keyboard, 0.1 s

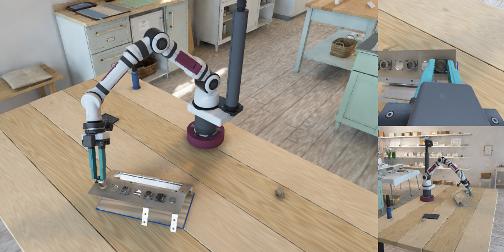R -294 697 685, 5 84 -53, -92 25 29, 24. Camera 850, 0 59 81, 100 0 0

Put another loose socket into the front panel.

> a1 f2 x10
